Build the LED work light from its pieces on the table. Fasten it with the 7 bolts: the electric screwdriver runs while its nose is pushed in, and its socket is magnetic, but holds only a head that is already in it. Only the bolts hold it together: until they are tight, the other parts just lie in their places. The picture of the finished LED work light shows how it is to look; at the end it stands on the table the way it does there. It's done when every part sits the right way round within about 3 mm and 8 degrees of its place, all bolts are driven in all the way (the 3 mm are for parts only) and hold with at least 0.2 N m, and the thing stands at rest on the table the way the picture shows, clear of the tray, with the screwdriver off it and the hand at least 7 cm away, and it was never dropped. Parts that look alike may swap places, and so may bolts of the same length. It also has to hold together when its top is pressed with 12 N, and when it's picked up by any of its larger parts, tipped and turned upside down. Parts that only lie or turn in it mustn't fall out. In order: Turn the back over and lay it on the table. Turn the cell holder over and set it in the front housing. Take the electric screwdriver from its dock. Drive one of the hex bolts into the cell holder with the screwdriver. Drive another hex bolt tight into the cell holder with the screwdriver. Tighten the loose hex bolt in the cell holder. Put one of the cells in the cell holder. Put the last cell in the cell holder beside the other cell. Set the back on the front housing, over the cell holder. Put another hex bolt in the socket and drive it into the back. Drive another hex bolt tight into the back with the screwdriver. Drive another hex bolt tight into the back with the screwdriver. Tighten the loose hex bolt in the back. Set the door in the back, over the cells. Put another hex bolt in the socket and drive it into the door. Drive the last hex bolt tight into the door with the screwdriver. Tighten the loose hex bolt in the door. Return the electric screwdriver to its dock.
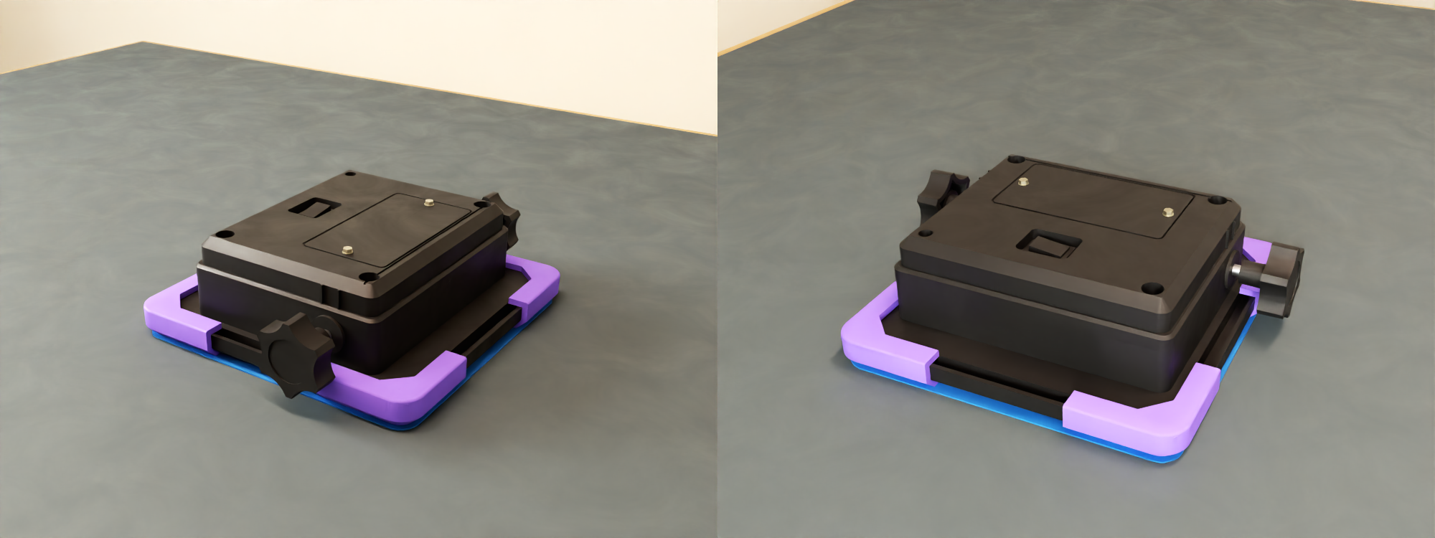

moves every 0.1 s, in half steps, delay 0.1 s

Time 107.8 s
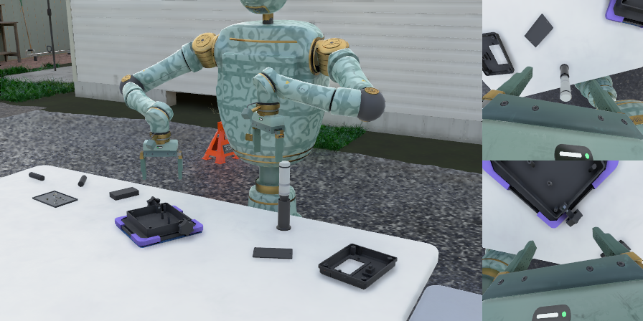C517 R428652705500600501400500499110e395585767 L517619653500600500449500586110e587577638

L555540453500492500496
L563544450500492500500
L567544451500492500500
L568544449498490500500e567510538
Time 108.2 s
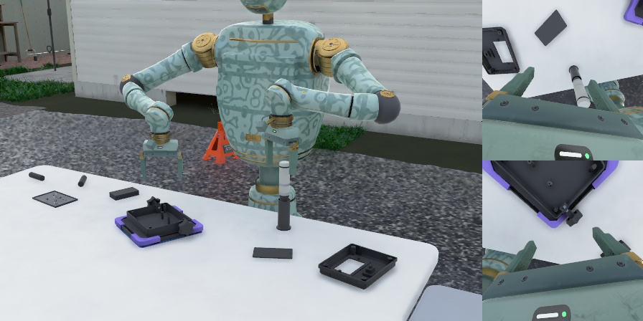C517 R428652705500600501400500499110e395585767 L528628644500600501445499583104e602579644

L570546447498490500495
L574546446498490500500
L574544444498490500500
L572544443500490500500
